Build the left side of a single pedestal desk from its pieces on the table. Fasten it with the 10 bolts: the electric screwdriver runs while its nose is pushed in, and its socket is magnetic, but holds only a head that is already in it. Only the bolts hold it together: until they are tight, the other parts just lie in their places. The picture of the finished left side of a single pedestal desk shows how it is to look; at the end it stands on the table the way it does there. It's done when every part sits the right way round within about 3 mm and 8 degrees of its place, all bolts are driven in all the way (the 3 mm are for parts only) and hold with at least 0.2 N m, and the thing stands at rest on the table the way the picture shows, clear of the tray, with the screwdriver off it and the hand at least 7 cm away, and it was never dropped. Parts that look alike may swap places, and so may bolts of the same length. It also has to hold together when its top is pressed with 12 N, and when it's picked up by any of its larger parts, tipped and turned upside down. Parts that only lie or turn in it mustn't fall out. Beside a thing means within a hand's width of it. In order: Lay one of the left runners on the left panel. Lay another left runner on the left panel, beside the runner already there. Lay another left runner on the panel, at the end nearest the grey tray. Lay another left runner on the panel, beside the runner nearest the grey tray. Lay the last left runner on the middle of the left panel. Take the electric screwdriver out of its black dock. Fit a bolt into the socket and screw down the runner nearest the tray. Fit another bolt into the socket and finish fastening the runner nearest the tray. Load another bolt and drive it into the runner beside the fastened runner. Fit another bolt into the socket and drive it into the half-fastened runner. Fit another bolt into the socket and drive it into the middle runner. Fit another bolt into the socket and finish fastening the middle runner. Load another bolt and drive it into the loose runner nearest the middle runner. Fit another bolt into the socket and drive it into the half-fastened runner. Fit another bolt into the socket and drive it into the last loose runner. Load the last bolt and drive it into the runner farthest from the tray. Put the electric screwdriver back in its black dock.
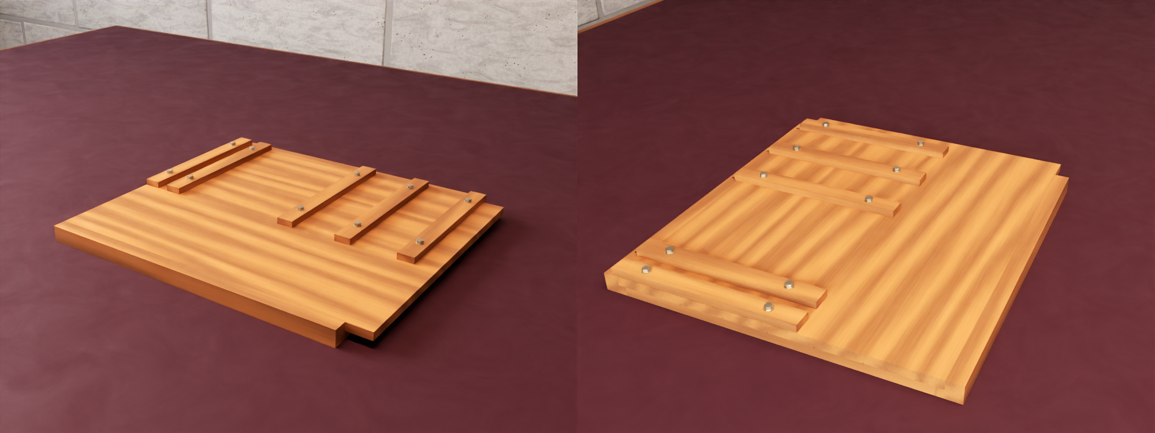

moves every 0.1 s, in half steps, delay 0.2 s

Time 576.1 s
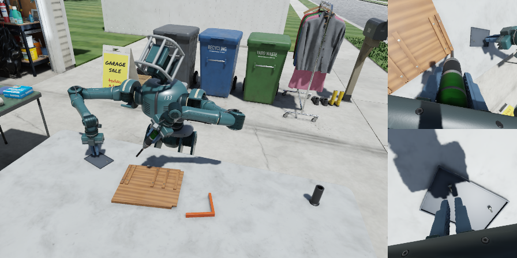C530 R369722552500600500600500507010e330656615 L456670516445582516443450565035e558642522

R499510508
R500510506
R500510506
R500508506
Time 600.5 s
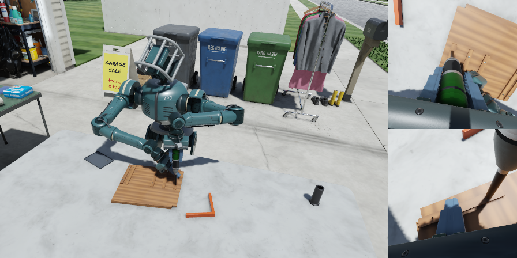C530 R492722509569569480472500404000e385671546 L488684492499600500400499502035e557636523

L502508501
hold
L501508498
L501508498
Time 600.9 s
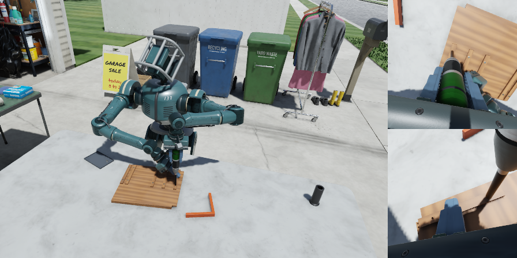C530 R492722509569569480472500404000e385671546 L489684493499600500400499502035e557636523

hold
hold
hold
hold
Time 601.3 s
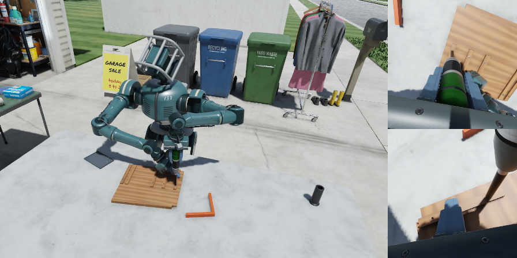C530 R492722509569569480472500404000e385671546 L488684492499600500400499501035e557636523

hold
hold
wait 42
L500506500
L500504500
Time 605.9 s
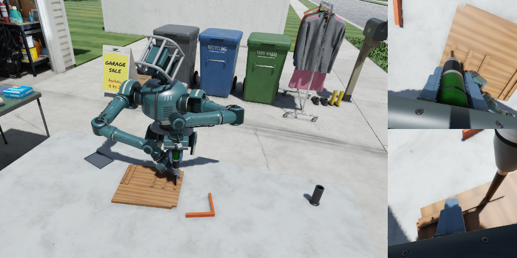C530 R492722509569569480472500404000e385671546 L488684492499600500400499502035e557636523

L500500500
L502494501
L501486498
L501478498
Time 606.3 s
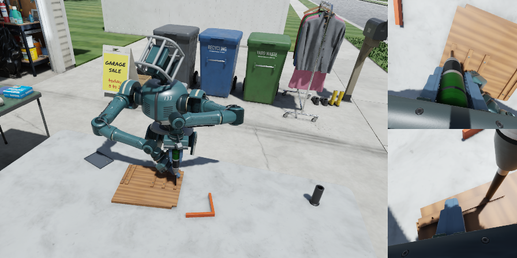C530 R492722509569569480472500404000e385671546 L488684492499600500400499502035e557636523

R497510501 L500466500
L500464500
R499502502 L501466498
R499492502 L501466498
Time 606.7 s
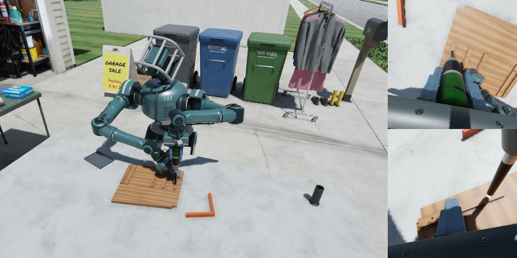C530 R492722508569570480472500404000e385671546 L489678492500600500400499502035e556634523

R495478502497498503500 L501472498
R488464504492494504500 L499482502
R471464509485488507500 L501492503
R455470514476480513514
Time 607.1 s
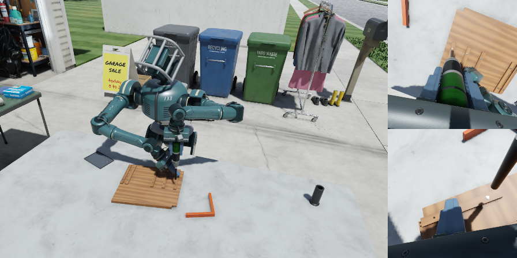C530 R490717509568571480473498404000e383668546 L489673492499600500400499502035e556632523

R433478517468470521510 L497496501
R416488522461460527500 L495496502499502502500
R409496526458456530500 L486496510502510507500e501496503
R411498526457456532500 L476498519502516513500
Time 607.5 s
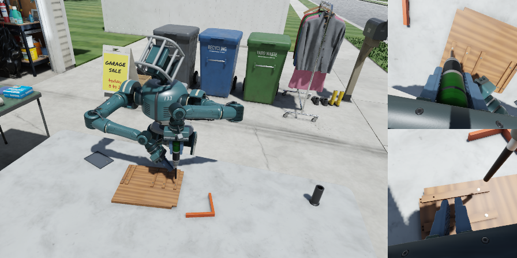C530 R477713513562575477496473404010e373660549 L488672492499600500400499503035e556632523

R406500527459454533500 L458496530501526522500
R400498527460450535500e438452546 L441496541502538530500
R397498528462448538500 L427494551502546539500
R395498529461446540500 L420494561500552544500
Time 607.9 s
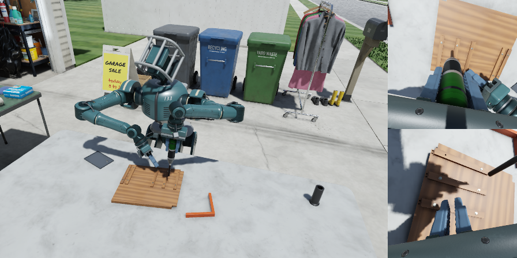C530 R457712518552580472536449422010e359651558 L480672498484599503404484521035e557634523

R397498528466446539500 L422492562495552545500
R397498528467446540500 L429492560493548544500e507526498
R399500531469446540500 L443492548493538538500
R400502531473444542500e458472574 L456492536494528530500
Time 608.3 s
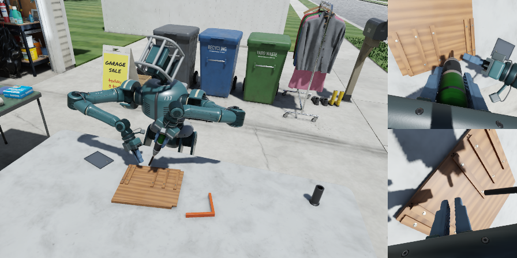C530 R434711524541586468575449459010e346643571 L463671511456589512428458554035e558639523

R401502530475444542500 L471494522496516518500
R399500529477442543500 L485496512497508509500
R399502529479446542500e465494585
R404506526483450538500 L497498501
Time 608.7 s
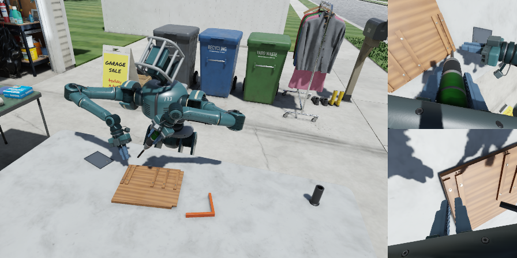C530 R413711530528589465596471504010e337640588 L456670516446582515443450565035e558643522

R416516522487460532500 L500498500
R430528520490470524500e478536564
R446534515495480515500
R460536512497490509500
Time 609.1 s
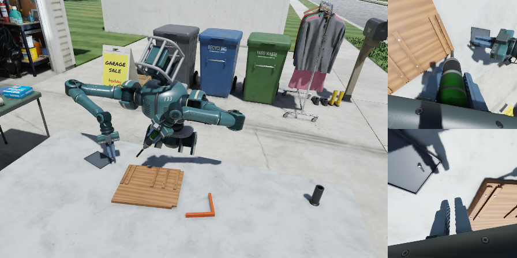C530 R396714535519591462594495535010e332643605 L456670516445582515443450566035e558642522

R475530506
R487522506
R495512502500500500500
R497504501
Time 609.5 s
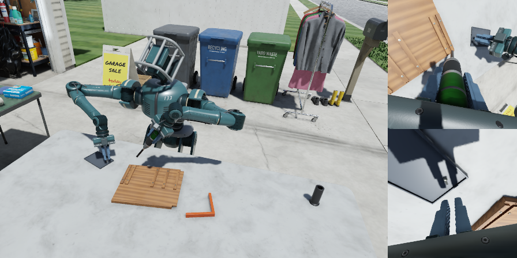C530 R389720537517591461592499539010e330647610 L456670516445582515443450566035e558642522

hold
hold
hold
hold
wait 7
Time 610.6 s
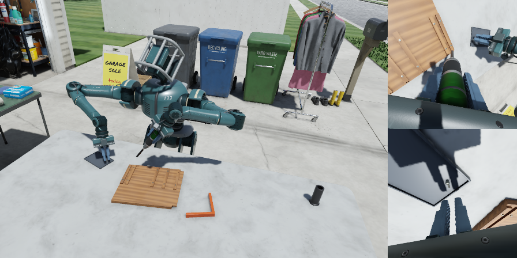C530 R389721537517591461592499539010e330648610 L456670516445582515443450566035e558642522

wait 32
R499502502502498501500
R499506504502496501500
R498508506499496502500e499514508
R497508508 Le499500502
R497506508
R497506508
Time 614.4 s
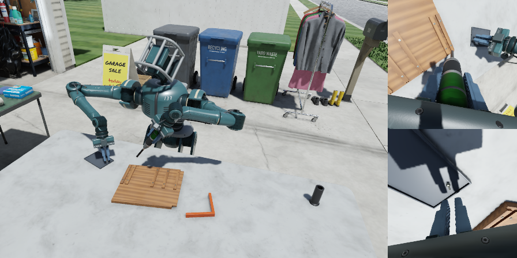C530 R389722538517591462591500541010e330649611 L456670516445582515443450566035e558643522

R497510508
R498510506
R499510504
R500508500
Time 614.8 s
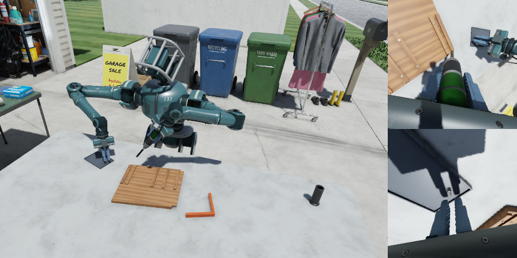C530 R388724540517591462591500541010e330650612 L456670516445582515443450566035e558642522

R498506499
R500506500
R499506502
R500506500
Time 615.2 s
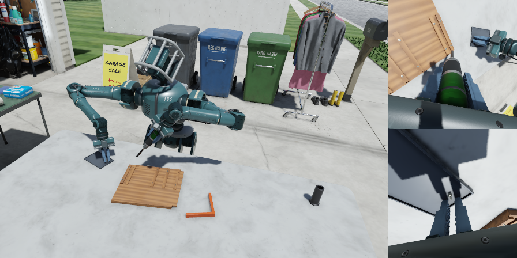C530 R388726540517591462591500541010e330651612 L456670516445582515443450566035e558642522

R500504500
R500504500
hold
R500500500
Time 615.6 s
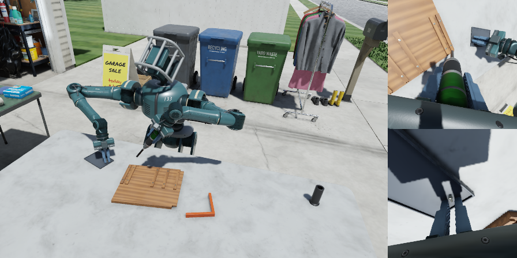C530 R388726540517591462591500541010e330651612 L456670516445582515443450566035e558642522

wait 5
R500500500500500500490
hold
hold
hold
hold
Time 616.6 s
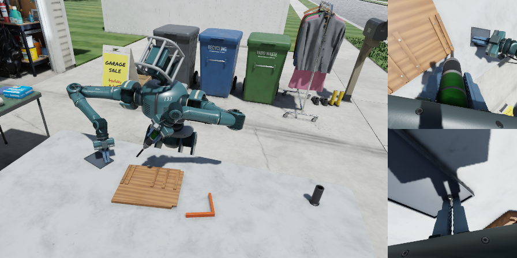C530 R388726540517591462591500541002e330651612 L456670516445582515443450566035e558642522

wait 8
R499498502
R499492502
R502484501501502498500e499506508 L501498498
R505476498503504497500 L501496498
